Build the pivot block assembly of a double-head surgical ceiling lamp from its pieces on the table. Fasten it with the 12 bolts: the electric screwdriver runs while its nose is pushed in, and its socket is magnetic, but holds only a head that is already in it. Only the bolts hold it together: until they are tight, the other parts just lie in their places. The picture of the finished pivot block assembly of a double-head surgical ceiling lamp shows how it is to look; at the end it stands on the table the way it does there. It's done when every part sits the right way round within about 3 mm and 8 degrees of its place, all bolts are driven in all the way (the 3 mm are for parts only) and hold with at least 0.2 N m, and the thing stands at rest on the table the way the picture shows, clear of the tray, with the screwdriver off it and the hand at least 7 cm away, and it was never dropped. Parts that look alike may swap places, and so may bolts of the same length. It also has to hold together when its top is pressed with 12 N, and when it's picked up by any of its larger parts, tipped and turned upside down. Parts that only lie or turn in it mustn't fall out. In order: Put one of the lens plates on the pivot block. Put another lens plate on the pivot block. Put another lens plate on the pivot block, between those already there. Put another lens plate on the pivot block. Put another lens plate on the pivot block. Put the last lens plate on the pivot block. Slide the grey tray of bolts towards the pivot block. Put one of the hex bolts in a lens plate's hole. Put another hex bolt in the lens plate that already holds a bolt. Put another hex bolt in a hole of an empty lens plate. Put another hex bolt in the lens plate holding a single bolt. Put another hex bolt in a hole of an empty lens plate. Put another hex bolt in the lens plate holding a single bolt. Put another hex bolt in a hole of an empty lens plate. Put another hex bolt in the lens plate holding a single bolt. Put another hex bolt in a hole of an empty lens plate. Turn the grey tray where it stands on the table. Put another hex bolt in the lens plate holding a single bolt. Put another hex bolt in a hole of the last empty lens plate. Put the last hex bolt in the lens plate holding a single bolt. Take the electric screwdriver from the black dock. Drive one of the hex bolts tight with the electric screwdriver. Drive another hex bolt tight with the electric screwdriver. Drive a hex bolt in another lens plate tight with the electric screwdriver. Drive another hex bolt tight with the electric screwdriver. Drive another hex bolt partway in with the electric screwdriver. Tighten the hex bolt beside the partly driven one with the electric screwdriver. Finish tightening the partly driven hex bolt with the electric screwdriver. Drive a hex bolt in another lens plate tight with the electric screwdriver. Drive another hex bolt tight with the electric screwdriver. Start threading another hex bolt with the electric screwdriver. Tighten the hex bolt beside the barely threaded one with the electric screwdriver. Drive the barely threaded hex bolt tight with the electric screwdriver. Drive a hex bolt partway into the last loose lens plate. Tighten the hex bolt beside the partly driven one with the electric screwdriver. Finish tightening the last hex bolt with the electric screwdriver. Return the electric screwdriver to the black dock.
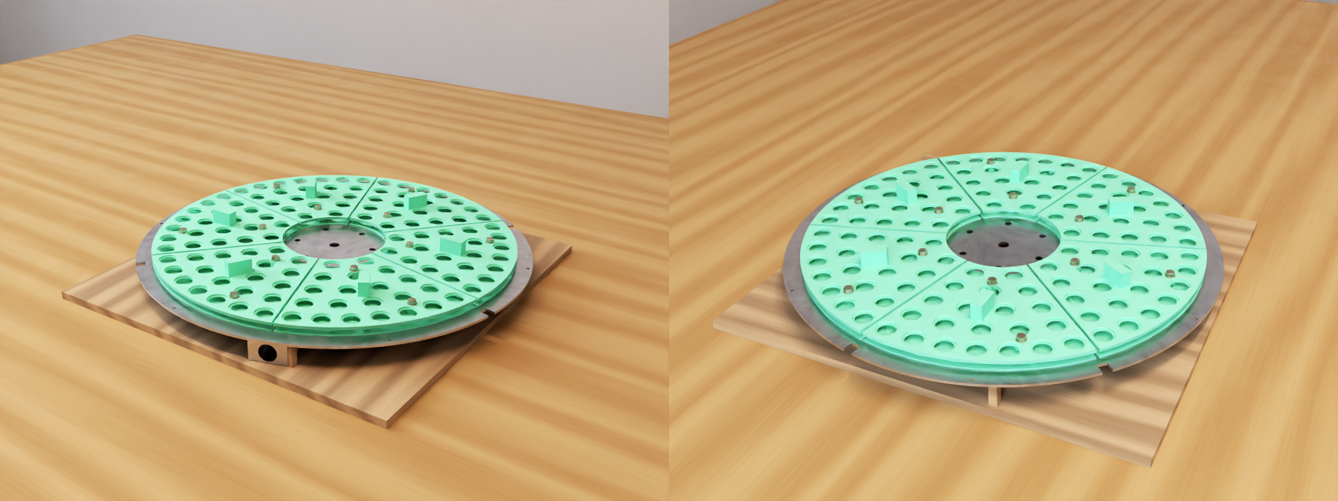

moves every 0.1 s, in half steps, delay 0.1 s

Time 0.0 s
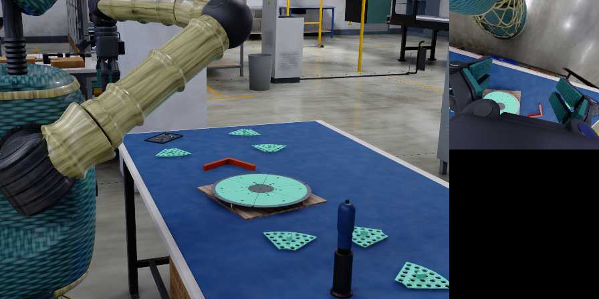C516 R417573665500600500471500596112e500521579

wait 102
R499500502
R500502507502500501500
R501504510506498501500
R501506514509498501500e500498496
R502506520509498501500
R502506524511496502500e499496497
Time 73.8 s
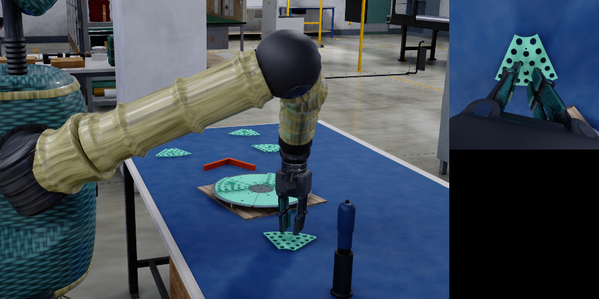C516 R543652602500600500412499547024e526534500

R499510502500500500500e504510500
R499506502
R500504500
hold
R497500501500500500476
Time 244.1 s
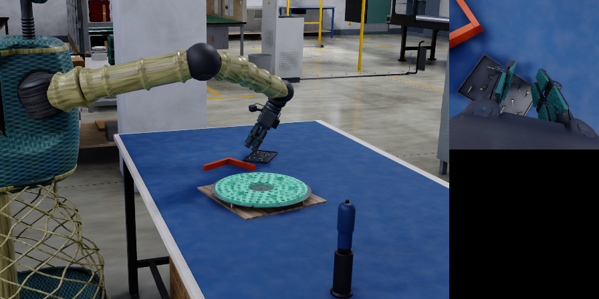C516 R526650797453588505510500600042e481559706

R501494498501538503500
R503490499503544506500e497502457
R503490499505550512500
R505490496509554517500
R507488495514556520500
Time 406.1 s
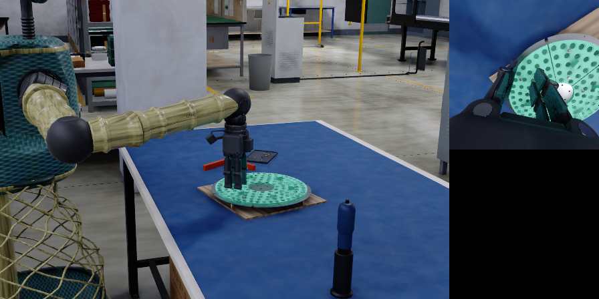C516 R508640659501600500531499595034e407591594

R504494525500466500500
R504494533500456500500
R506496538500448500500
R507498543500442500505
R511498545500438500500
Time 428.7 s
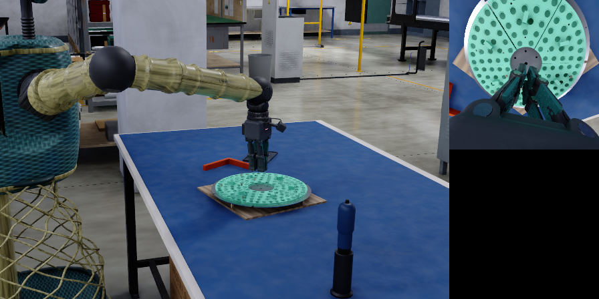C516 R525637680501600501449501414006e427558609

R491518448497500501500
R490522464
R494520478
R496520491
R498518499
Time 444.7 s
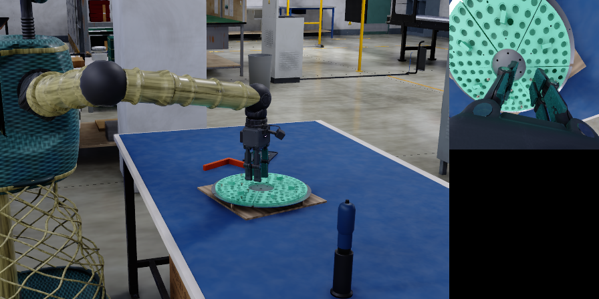C516 R525640678503600498450500413035e428556611

R517492591496494491500
R519496599496492491500
R521496604495492488500e553454568
R520496602495494488500
R520496602495494488500
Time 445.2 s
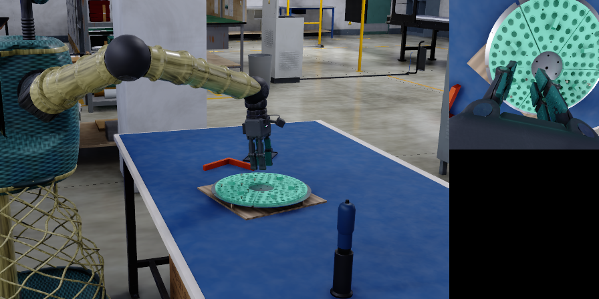C516 R530638703512599493456500410039e442543629

R521496604495492488500e550464577
R520496606497492489500
R521498604497492489500
R521498604498492487500e542476584
R519496603496494486504
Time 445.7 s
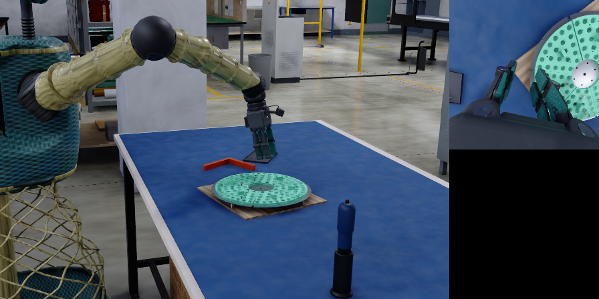C516 R535638731522597490462499408039e456534652

R522494603496494486500e538484587
R522494603497492489500
R520498602497492489500
R522496603498492487500e529490590
R520498602496492486500
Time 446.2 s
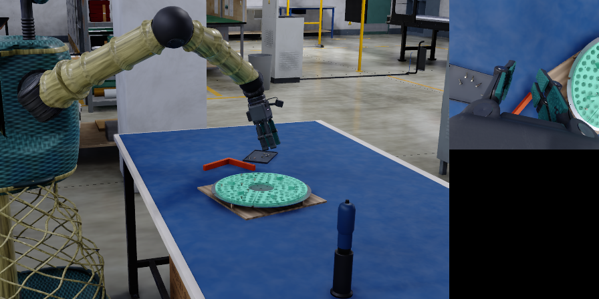C516 R541637759533594488468500405043e465530677

R518502596497494489500e523498587
R518506589497494489500
R515514578499494490500e518508573
R511522564501494491500
R511526548500496493500
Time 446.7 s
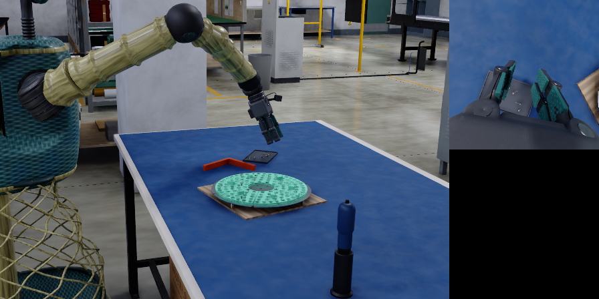C516 R545640783542590488473500404043e470531699

R510528531
R505532519499498497500e511520520
R502530508
R499526502
R500518500
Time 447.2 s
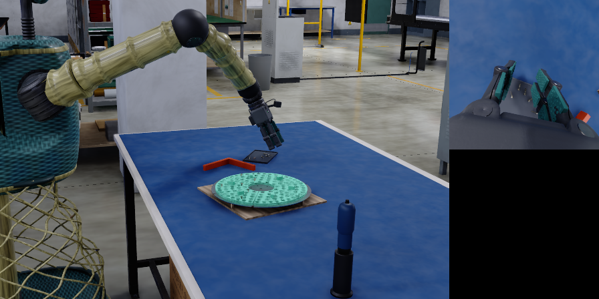C516 R547648789545589488475500403043e473535705

R500510500
R498506499
hold
R500500500
hold
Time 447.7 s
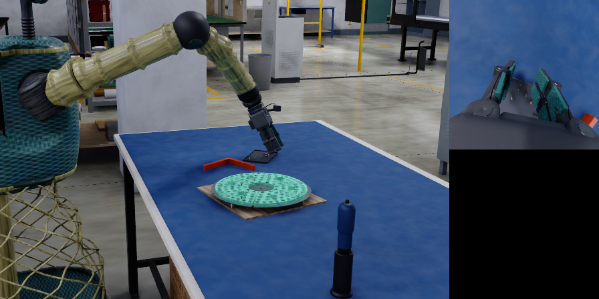C516 R547650790545588488475500403043e473536706

hold
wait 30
R500500500500500500466
R500502500
R500504500
R497504501
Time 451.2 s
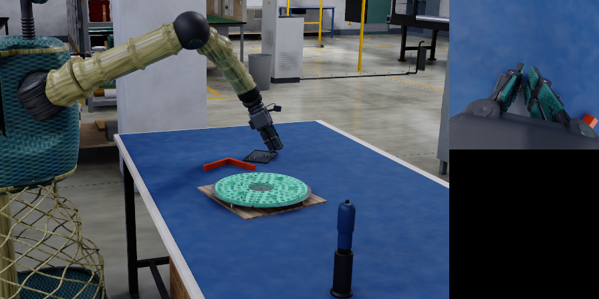C516 R547651789545589488475500403008e473536706

R497504501
R500506500
R500508500
R500508500
R498506499
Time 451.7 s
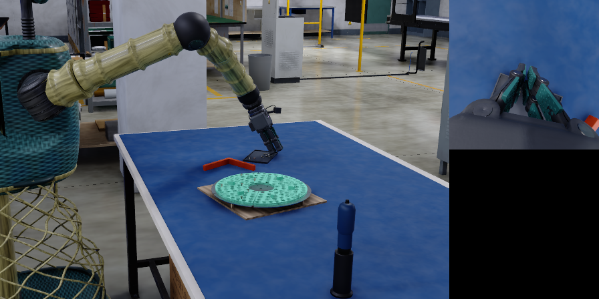C516 R547653789545589488475500403007e474537707

R498506499e503508495
R499508502
hold
R502502501
R500500500
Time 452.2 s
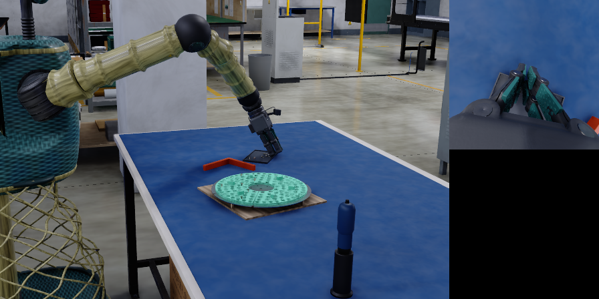C516 R547654789545589488475500403007e474538706

hold
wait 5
R500500500500500500495
hold
hold
hold
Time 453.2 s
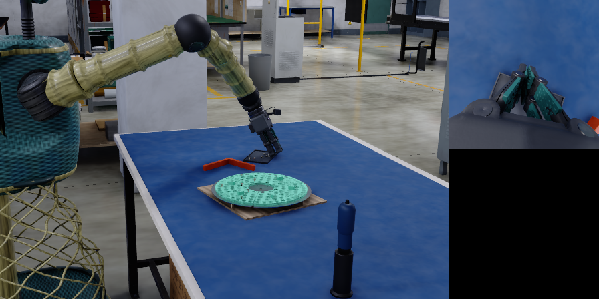C516 R547654789545589488475500403002e474538706

hold
R500496500
R500494500
R500490500
R499488502
R499490502
R500492500
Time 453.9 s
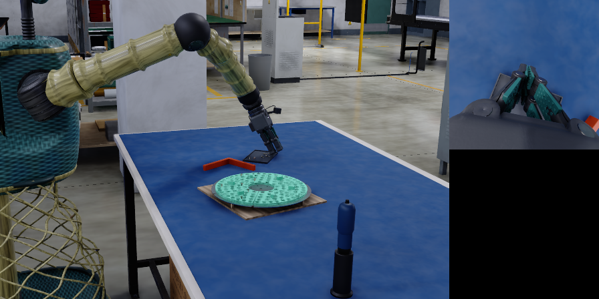C516 R547652789545589488475500403002e474537706

hold
hold
hold
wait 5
R495500501
R487500502500498500500
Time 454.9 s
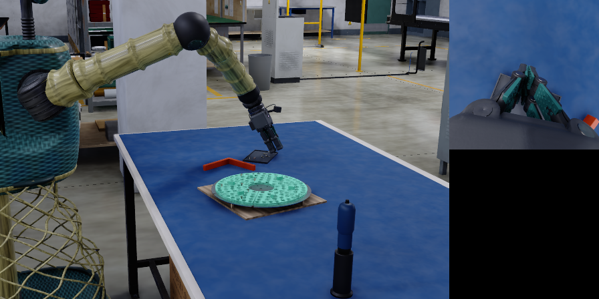C516 R547651789545589488475500403002e473536706

R476498505500496500500
R464498507500494500500
R457500507500494500500e493490492
R459500507500494500500
R467504504
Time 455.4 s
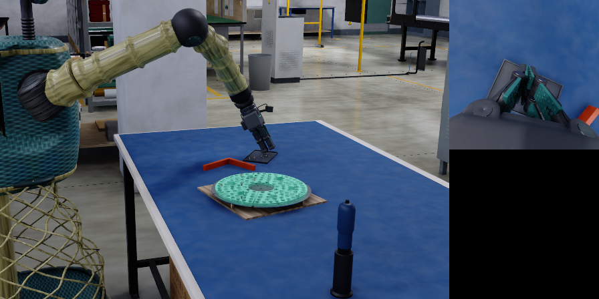C516 R538651791546588491480500402002e472533704

R480504502500498500500
R492506502
R497508501
R499508502
R499506502
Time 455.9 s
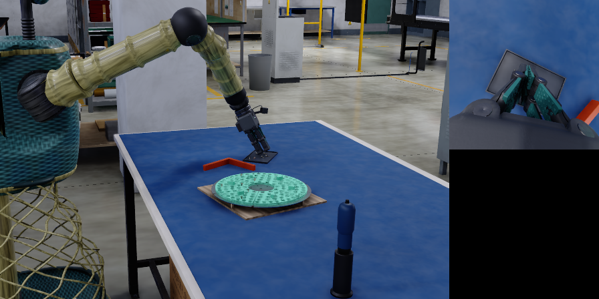C516 R535653791546588491481500402002e472533705

hold
R500502500
R500502500500500500514
R499502502500500500503
R499498502
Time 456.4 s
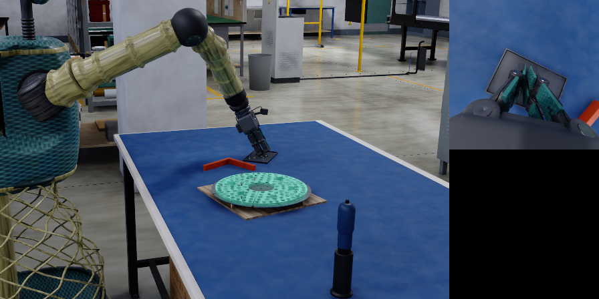C516 R535654791546588491481500402013e472533705

R500496500
R500492500
hold
R500496500
R498496499e501502494
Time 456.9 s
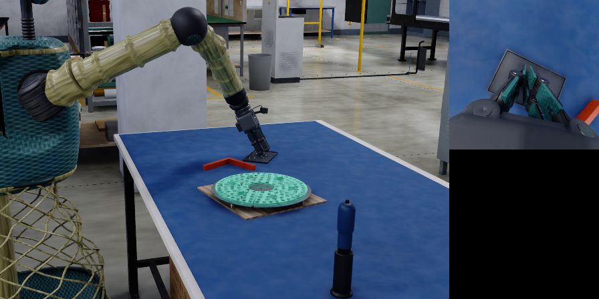C516 R535653791546588491481500402008e472533705

R497494501499500495500
R496492502497500489500
R494490503496500479516
R490488501495500469500e490476529
R486492501492500461520
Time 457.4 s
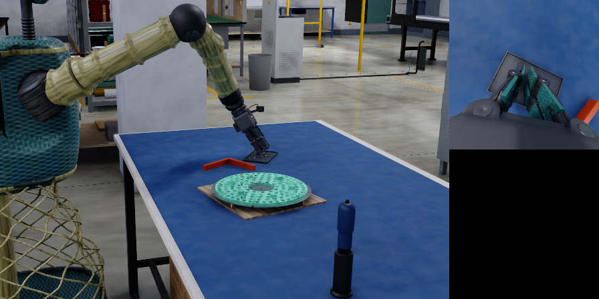C516 R534651792559580489481500402025e470529709

R483494502489500452500e493488565
R481496505488500445506
R483496506489500443500e500510588
R485498505491500448503
R486502504492500458500
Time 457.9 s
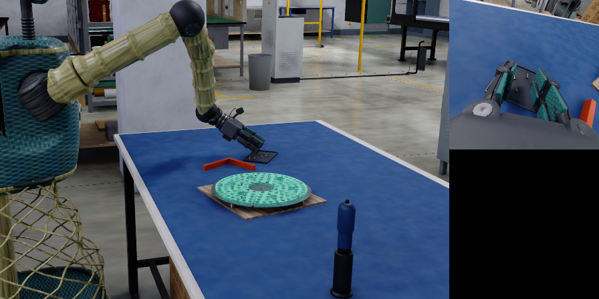C516 R530650792588544483481500402042e469529728

R489502503493500468500
R492502502496500479500e503522539
R496500502498502487500
hold
R500500500499500497500
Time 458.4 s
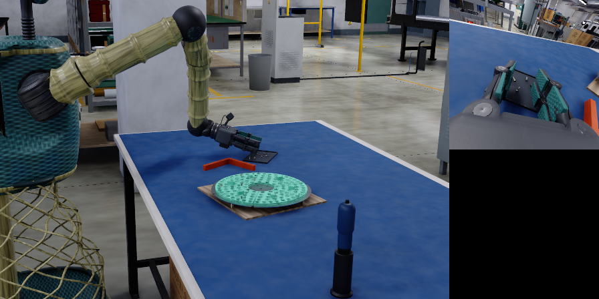C516 R528650793594527482481501402042e470533738

R498500499
hold
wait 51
R500500500500502500468
R501502503500506500500
R501502503499512502500
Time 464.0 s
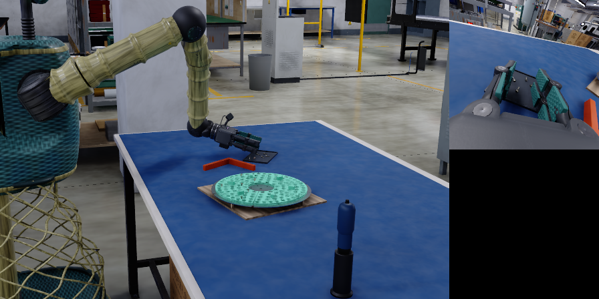C516 R528650793594527481480501402030e470534739

R500504504499518502500
R501504505500520500500e504520521
R501504505498520499500
R502502504500520500500
R500504504500516500500
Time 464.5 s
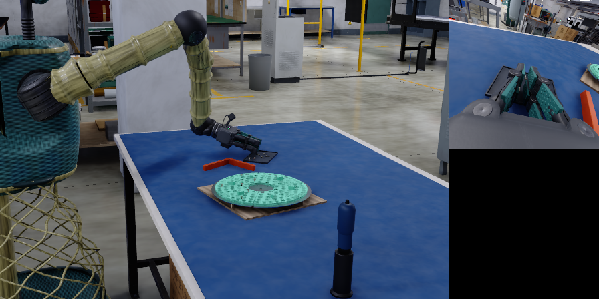C516 R529651794590527466464500407010e470538744

R500506504500512500500
R501506503e506514506
R500506500
R501506498
R500508500
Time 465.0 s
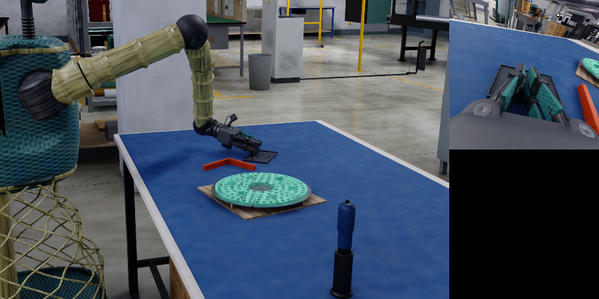C516 R529653794587527459458500409010e471541746

R500506500
hold
R500500500
hold
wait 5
R500500500500500500495
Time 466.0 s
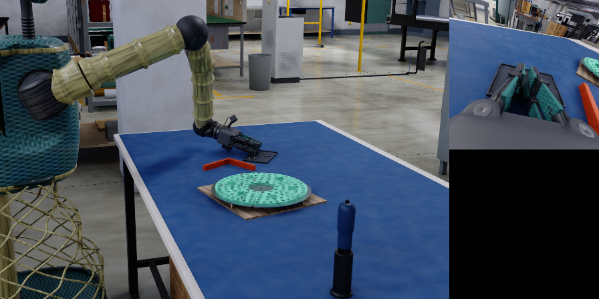C516 R529653794587527459458500409010e471541746

R500500500500500500495
hold
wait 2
R500496500
R500494500
R500488500
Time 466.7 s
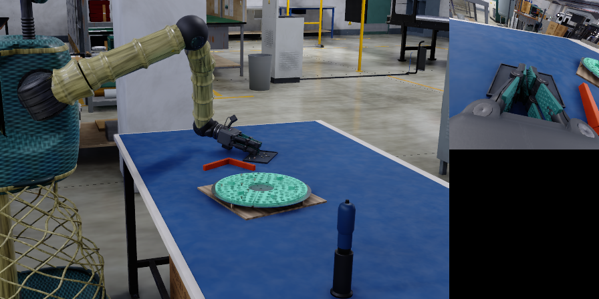C516 R529653794587527459458500409006e471541746

R498486499
R498482499
R500478500
R500482500
hold
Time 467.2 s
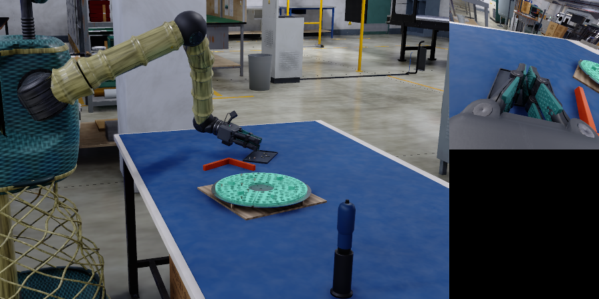C516 R529648794587527459458500409006e470537745

hold
hold
R499500502
hold
hold
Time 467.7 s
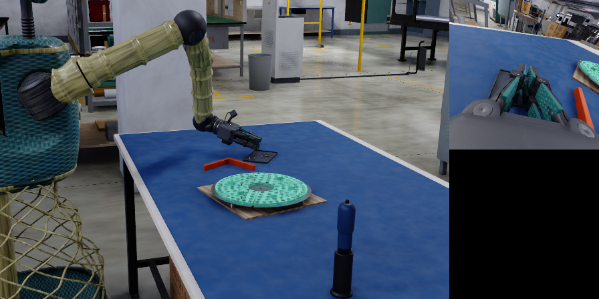C516 R529648794587527459458500409006e470537745

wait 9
R500496500
R500492500
R500486500e500494493
R500478500
R500472496
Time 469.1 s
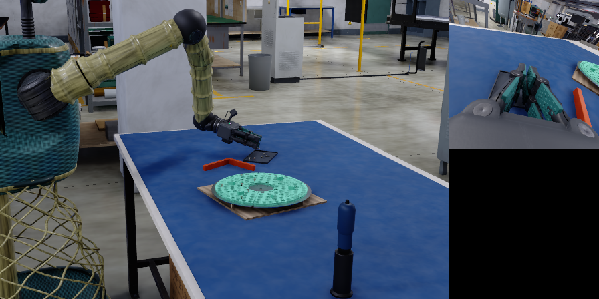C516 R529646794587527459458500409006e469535744

R500466488502500504500e494472471
R503464474504500509500
R506466457505502515500
R510470443510500519500e497464406
R512476431512500523500
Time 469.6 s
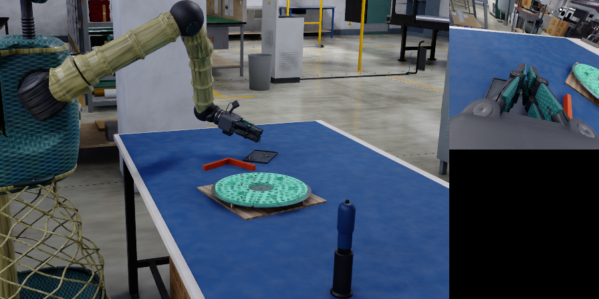C516 R530638787585535460457500410006e468526729

R514486411514502529500e494474363
R518492402515502534500
R517496399517506535500e485492350
R514496404518512533500
R512498415515520530500e485508394
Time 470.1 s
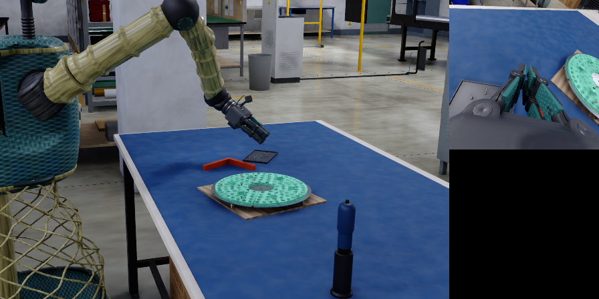C516 R534635763569563465455500411006e464522692

R513496422516528525500
R511498428515538522500
R510498434515548518500e501520459
R508500442514554515500
R506502446514558512500
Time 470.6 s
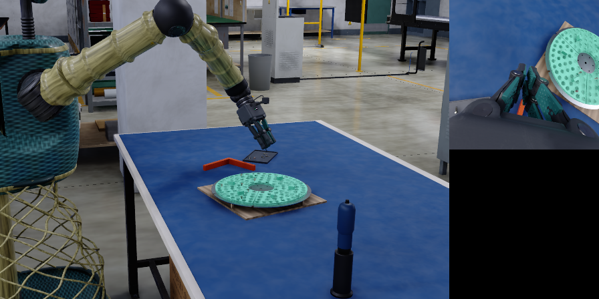C516 R537634743541581458428501431006e463526677

R504500449515560511500e505524480
R501498450516562509500
R500500447517562507500e500524463
R499500449516560505500
R499502449518560501500
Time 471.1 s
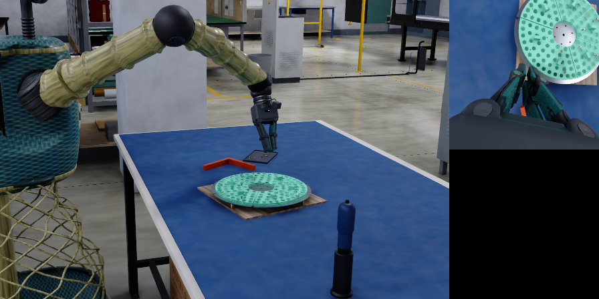C516 R538635728508590457402500481006e463532668

R498502448519562499500e487524446
R497500450517560498500
R495500449518560497500
R495500453517560494500e475520435
R493500452516560493500
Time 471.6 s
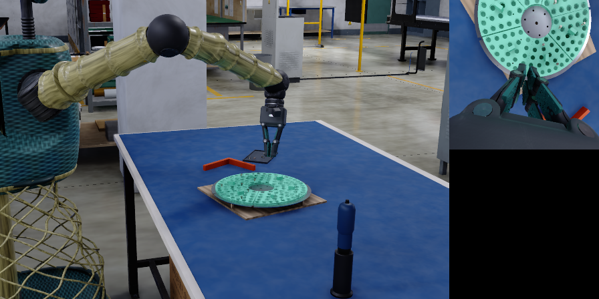C516 R537635714490596475407500537006e458537653

R494502455515560490500
R493502457514560487500e462518434
R492500458512560486500
R493500457511560488500
R495502460509560489500e464512447
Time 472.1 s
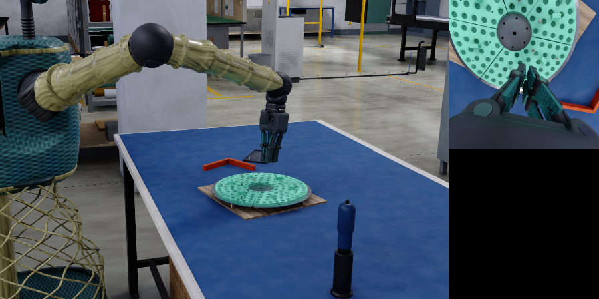C516 R536636702491599494442500582006e448541636

R497502461504562489500
R497502461502562489500
R499500465501560491500e471506470
R501498466500562496500
R502500464499562497500
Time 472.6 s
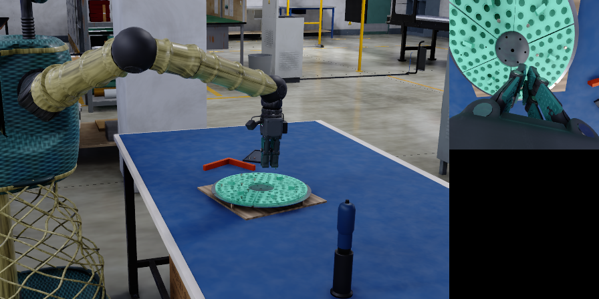C516 R535636692499600501496499600006e440543626

R506498466498562499500e488496489
R505498464500564500500
R508498463500564500500
R508500463498562499500e491496495
R509498464498562499500
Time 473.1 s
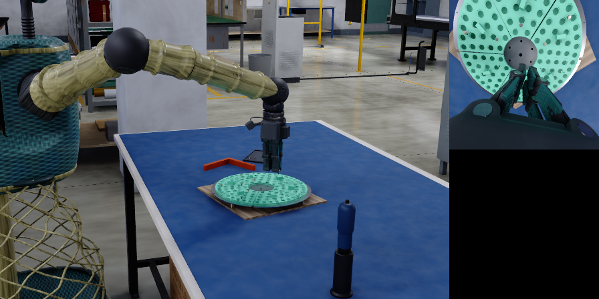C516 R537636681500600501553499585006e437542624

R510498462500564500500
R512496459500564500500e495494497
R511498458500564500500
R512502459498560499500
R513504461498554499500e499498502
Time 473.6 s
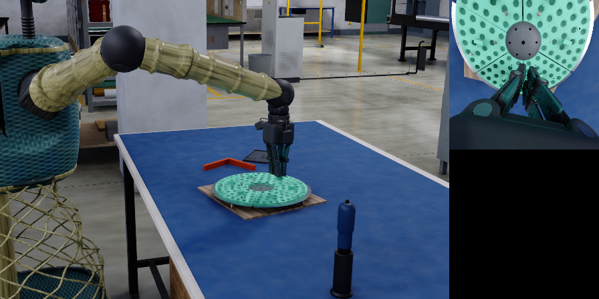C516 R540636670500600501592499540006e436540623

R512508468500546500500
R509514473500538500500
R507518481498528499500
R504522486498520499500
R500524493500512500500
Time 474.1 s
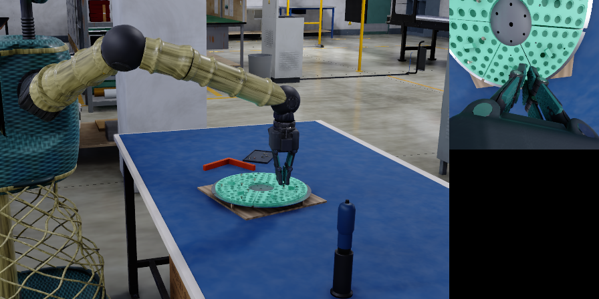C516 R543640662501600500600499504006e436540624

R499522497500506500500e505514496
R500520500
R499514502
R498506503
R498502503
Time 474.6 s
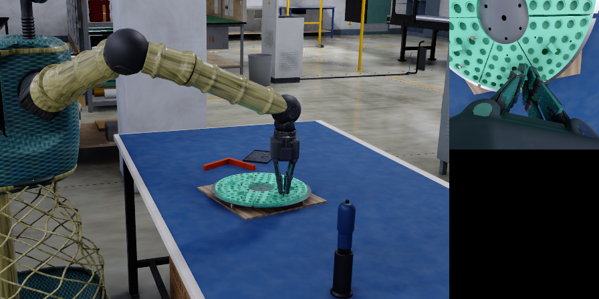C516 R543646661500600500600500500006e438542624

hold
hold
hold
hold
hold
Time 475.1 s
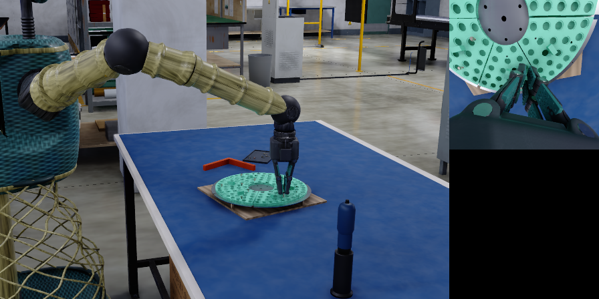C516 R543646662500600500600500500006e438543624

hold
hold
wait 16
R500500500
R500502500
R500504500
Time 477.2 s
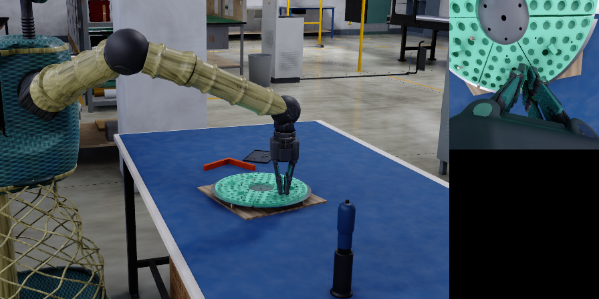C516 R543646661500600500600500500006e438543624

R499504502
R499504502
R499504502
R500504500
R500502500
